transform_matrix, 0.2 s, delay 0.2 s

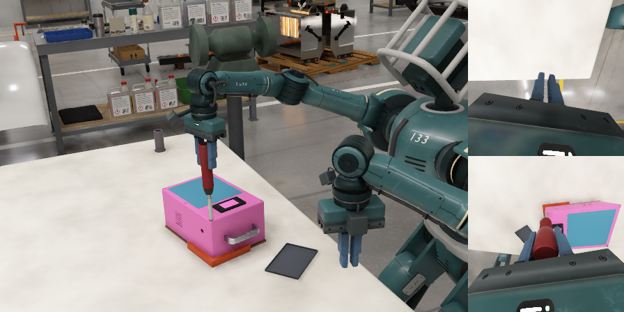R 605 -129 303, 2 2 -100, 50 -87 -1, 34. L 421 341 266, 0 -1 -100, -100 9 0, 9. Base. Camera 792 1140 833, -19 -91 -38, -97 22 -5
right matrix: 0.865 0.501 0.020 0.605 0.500 -0.866 0.022 -0.129 0.028 -0.009 -1.000 0.303; gripper: 0.034
left matrix: -0.093 -0.996 0.003 0.421 -0.996 0.093 -0.006 0.341 0.006 -0.003 -1.000 0.266; gripper: 0.009
base: 0.000 0.000 0.000

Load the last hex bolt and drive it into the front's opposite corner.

right matrix: 0.865 0.501 0.021 0.605 0.500 -0.866 0.022 -0.129 0.029 -0.009 -1.000 0.298; gripper: 0.000
left matrix: -0.093 -0.996 0.003 0.421 -0.996 0.093 -0.006 0.341 0.006 -0.004 -1.000 0.266
